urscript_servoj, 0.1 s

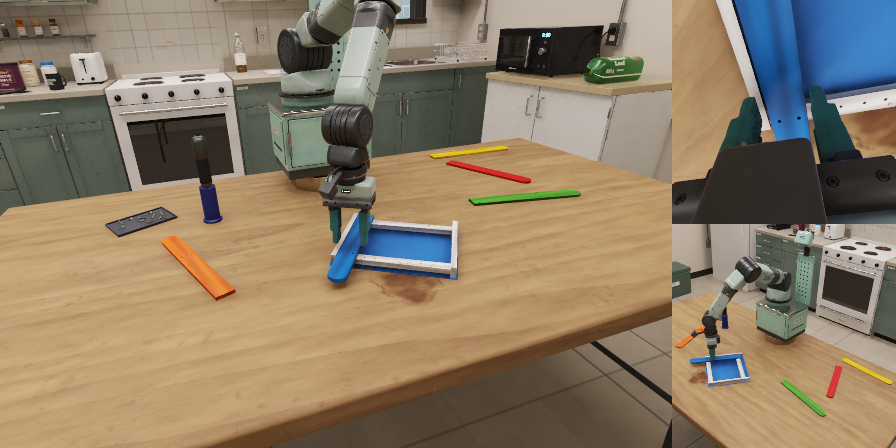R joints -16 60 -30 103 -126 -33 -16, 476 -85 49, 0 0 -100, 56 83 0, 46. Camera 1168 -337 431, -86 28 -43, 32 95 -4
servoj([-0.2780, 1.0547, -0.5316, 1.7909, -2.1926, -0.5715, -0.2709])
rq_move(130)

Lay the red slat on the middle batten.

servoj([-0.2937, 1.0213, -0.5553, 1.8093, -2.2104, -0.5929, -0.2605])
